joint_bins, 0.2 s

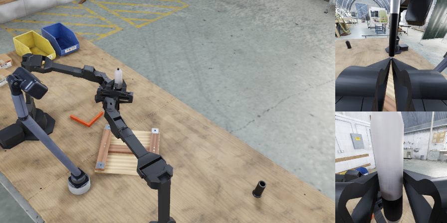R joints 79 8 76 -83 42 -99, 295 49 444, 79 61 -1, 61 -79 0, 32. L joints 39 5 103 82 67 76, 285 49 280, -32 -92 -24, -94 33 0, 1. Camera -453 -778 1339, 59 43 -69, 66 -74 10

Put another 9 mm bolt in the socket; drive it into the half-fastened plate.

123 122 136 130 109 128 83 126 137 117 124 144 129 0
